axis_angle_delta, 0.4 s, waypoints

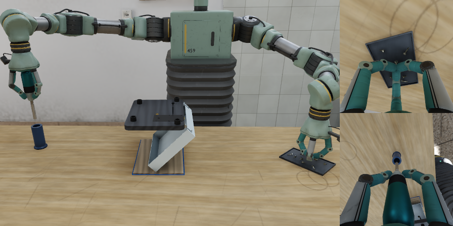R 475 -621 210, 0 0 -100, -64 77 0, 23, tips 0 -19 146, 19 12 146, -16 9 146. L 571 340 17, 0 0 -100, 84 -54 0, 0, tips 0 8 131, 7 -4 131, -6 -4 131. Base. Camera 1416 -90 515, -93 -4 -37, -4 100 -1

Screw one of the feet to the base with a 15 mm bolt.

right position: 1.1 9.9 8.8; gripper: 0.8; thumb: 0.2 2.2 -1.3; index: -3.4 -2.0 -2.7; middle: 3.0 -1.4 -2.2
left position: -0.4 -4.1 4.2; rotation: -0.49 -0.56 -0.67 17.6; thumb: 0.0 -0.1 -0.1; index: -0.3 0.2 -0.2; middle: 0.2 0.2 -0.2
base: 0.0 0.0 0.0
